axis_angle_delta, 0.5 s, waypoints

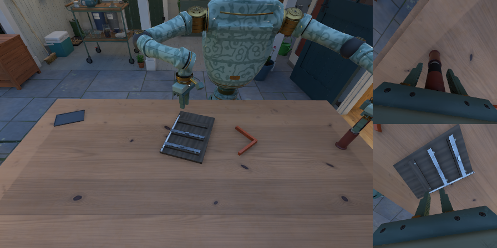R 467 -292 183, -1 0 -100, 86 -51 -1, 24. L 545 480 139, 1 0 -100, 57 -82 0, 60. Base. Camera 1126 -278 690, -72 0 -69, -2 100 1

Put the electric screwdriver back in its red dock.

right position: 0.0 0.0 0.0
left position: 0.0 0.1 4.2
base: 0.0 0.0 0.0
